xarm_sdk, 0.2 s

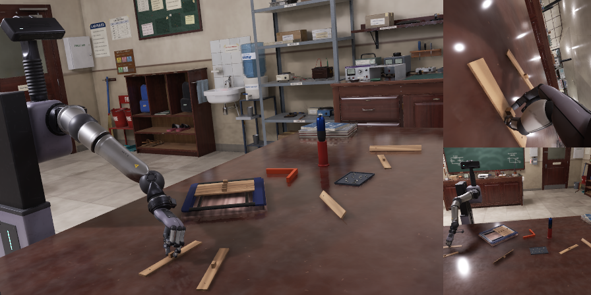R -96 -760 18, -35 -1 -94, -5 -100 3, 6, tips 12 26 104, 13 53 105, 6 36 62, -8 34 55. Base. Camera -891 -1633 526, 75 63 -20, 62 -78 -11
arm.set_servo_cartesian([-96.1, -759.9, 18.0, 178.1, 20.1, -3.5])
arm.set_gripper_position(68)
arm.move_thumb(12.3, 25.8, 104.0)
arm.move_index(13.0, 53.2, 105.1)
arm.move_middle(5.7, 36.3, 62.0)
arm.move_ring(-8.3, 33.8, 55.0)
base.move(0.0, 0.0, 0.0)

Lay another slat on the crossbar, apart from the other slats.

arm.set_servo_cartesian([-96.0, -760.0, 18.1, 178.1, 20.1, -3.5])
arm.set_gripper_position(23)
arm.move_thumb(12.3, 28.4, 104.0)
arm.move_index(13.0, 49.8, 105.0)
arm.move_middle(5.7, 36.4, 62.1)
arm.move_ring(-8.3, 33.9, 54.8)
